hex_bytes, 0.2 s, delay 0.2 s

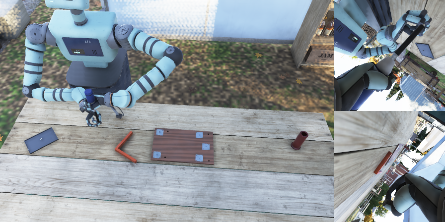R -372 1051 762, -4 23 -97, 100 0 -4, 0, tips 15 35 90, 16 44 91, 5 37 57. L -379 877 741, -82 7 -57, 56 -11 -82, 0, tips 31 -55 86, 16 -30 60, 5 -28 60. Base. Camera 1905, 0 77 64, 100 0 0

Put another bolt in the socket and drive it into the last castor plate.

7B385F8017FF7E97FDFFF800800800800800800800800800800800800800800800FFF800800800800800800800800800800800800
